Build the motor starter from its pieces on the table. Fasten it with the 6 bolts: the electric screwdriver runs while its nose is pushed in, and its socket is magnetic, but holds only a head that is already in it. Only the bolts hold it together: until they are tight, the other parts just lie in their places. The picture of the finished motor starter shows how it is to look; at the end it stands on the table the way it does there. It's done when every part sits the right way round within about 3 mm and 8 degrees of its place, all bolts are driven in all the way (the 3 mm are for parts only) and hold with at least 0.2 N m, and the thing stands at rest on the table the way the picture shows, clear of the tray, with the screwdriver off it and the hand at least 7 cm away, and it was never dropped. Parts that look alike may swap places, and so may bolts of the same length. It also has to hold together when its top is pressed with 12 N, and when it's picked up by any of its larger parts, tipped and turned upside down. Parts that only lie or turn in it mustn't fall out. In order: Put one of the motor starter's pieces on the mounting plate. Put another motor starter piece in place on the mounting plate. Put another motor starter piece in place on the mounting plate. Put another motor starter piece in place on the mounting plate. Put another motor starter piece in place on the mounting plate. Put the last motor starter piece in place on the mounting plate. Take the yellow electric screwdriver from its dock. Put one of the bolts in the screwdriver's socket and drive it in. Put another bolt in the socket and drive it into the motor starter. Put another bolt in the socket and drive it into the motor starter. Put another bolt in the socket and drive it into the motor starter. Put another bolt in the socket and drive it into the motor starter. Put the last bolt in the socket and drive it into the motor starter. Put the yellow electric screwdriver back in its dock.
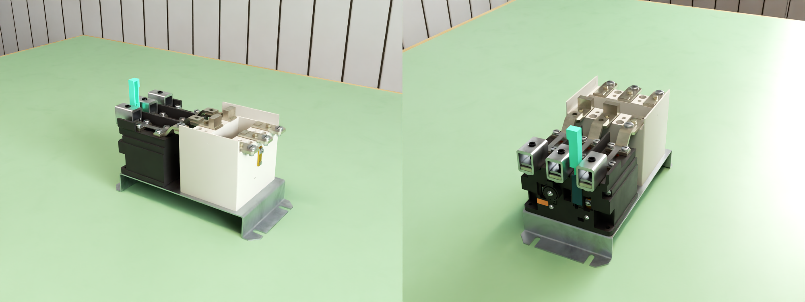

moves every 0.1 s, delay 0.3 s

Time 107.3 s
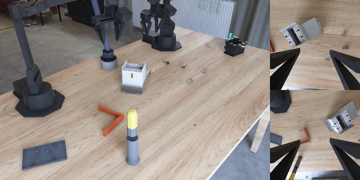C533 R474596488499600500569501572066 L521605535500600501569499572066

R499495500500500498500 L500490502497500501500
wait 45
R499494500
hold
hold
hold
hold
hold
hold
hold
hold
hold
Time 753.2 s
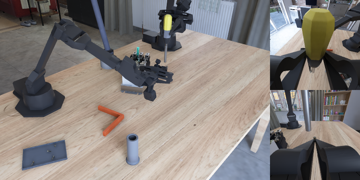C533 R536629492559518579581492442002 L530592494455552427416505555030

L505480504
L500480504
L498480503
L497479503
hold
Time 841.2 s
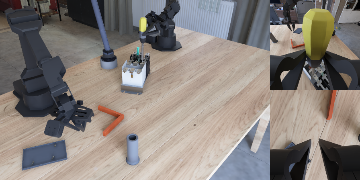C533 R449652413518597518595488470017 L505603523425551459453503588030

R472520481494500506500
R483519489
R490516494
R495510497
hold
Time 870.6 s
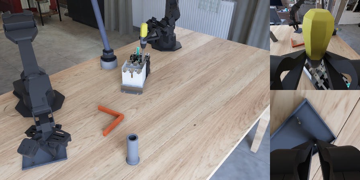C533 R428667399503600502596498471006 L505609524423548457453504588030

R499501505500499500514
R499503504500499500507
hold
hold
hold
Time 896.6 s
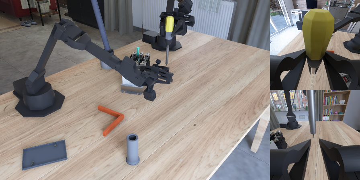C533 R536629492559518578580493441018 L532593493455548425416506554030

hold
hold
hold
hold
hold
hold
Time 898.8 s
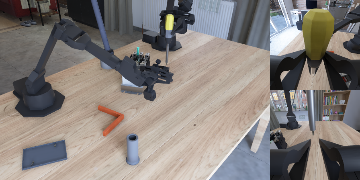C533 R536629492559518578580493441018 L531592493455548425416506554030

hold
hold
hold
hold
hold
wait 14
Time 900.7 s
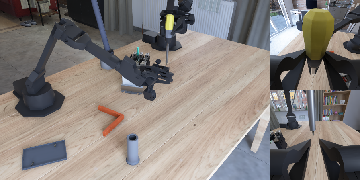C533 R536629492559518578580492441018 L531592493455548425416506554030

hold
hold
hold
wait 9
R500483500 L498483502
R497481496497500495500 L493472508495502500500
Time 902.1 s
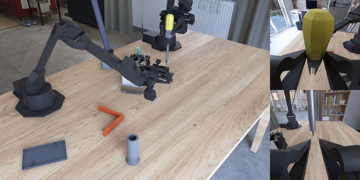C533 R536629492559518578580492441018 L531592493455548425416506554030

R492480490495499495500 L485461515494506500500
R482483480491498495500 L471468519495512500500
R472484472488497495500 L459480521497518501500
R467484470487497495500 L454485521498519501500
R468484472488497496500 L454488519498518501500
R471485475489497497500 L459491515499516501500
R472486477489497497500 L462494514499516501500
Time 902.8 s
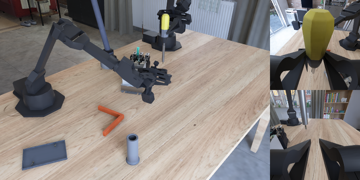C533 R531631487557524578582488444018 L524592496446549432424506564030

R466488473487497498500 L460497515499517502500
R459490467484497498500 L458500517498519502500
R453491460483496499500 L462505515498516502500
R450493456482496500500 L471509511499512502500
R450494456482497501500 L483507507499507502500
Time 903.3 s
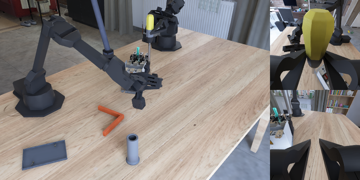C533 R520634477553537576584482450018 L509595502433551447440504580030

R450496458482498501500 L492506504
R450496459482498501500 L497500502
R450497458482498502503
R449498457482499503500
R448499456482499503497
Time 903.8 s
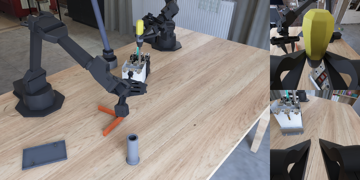C533 R503638462548553569587476457018 L501601505426551456451504587030

R447501454482500504500
R447502452482500504500
R447502452482501505500
R446502454481501505500
R445502454481501506500
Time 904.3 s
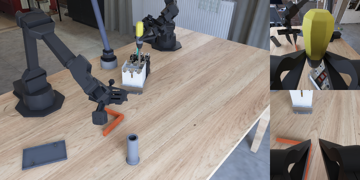C533 R484643446542570557590474465018 L501602505426551457452503587030

R444501454481501507500
R444501454482501507500
R444501453482501508500
R443501455482500508500
R442500456482500509500
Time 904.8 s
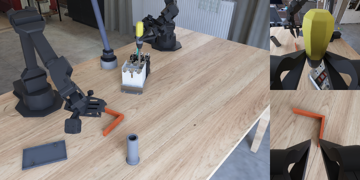C533 R461648427533586539593478470018 L501602505426551457452503587030

R443503456483500509500
R443507454484500510500
R441507453484500511500
R439507455485500511500
R442510461487500511500
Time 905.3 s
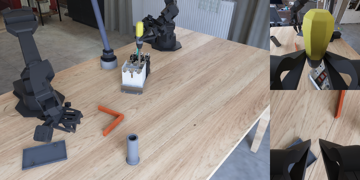C533 R439653410521595521596485475018 L501602505426551457452503587030

R449513469490500510500
R461515478493500507500
R473517485495500505500
R484516491
R492513495
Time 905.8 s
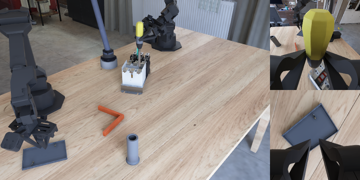C533 R419656396508600506597494477018 L501602505426551457452503587030

R496509498
hold
R498502499
hold
hold
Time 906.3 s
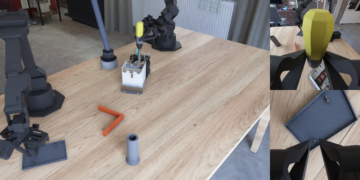C533 R413662393504600502597497477018 L501603505426551457452503587030

hold
hold
hold
hold
hold
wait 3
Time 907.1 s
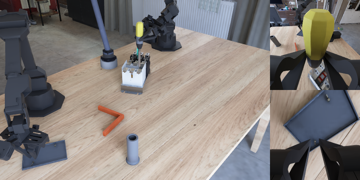C533 R413662393504600502597497477018 L501603505426551457452503587030

hold
hold
hold
hold
hold
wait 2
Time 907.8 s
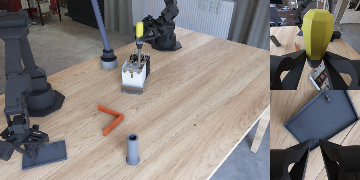C533 R413662393504600502597497477018 L501603505426551457452503587030

hold
hold
hold
hold
hold
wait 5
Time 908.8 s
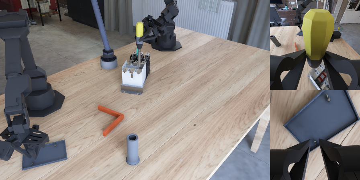C533 R413662393504600502597497477018 L501603505426551457452503587030

hold
hold
hold
hold
hold
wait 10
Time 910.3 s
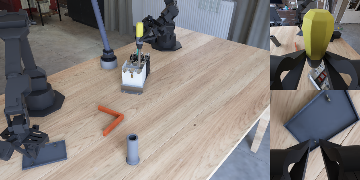C533 R413662393504600502597497477018 L501603505426551457452503587030

hold
hold
hold
hold
hold
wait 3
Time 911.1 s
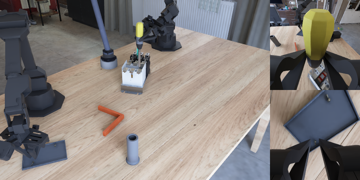C533 R413663393503600502597497477018 L501603505426551457451503587030

hold
hold
hold
hold
hold
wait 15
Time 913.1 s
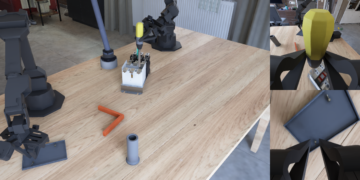C533 R413663393503600502597497477018 L501603505426551457451503587030

hold
hold
hold
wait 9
L499486501
hold
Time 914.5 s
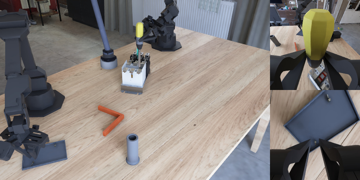C533 R413663393503600502597497477018 L501603505426551457451503587030

hold
hold
hold
hold
hold
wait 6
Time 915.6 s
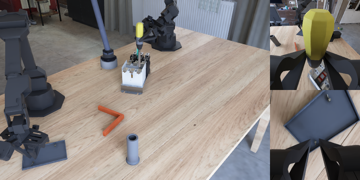C533 R413663393503600502597497477018 L501603505426552457452503587030

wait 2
R500498498499500500503 L499486501
R500499498 L499488502
R500501497499500500494 L500490503
R501501495 L499491503
R502502493498500500493 L498490503
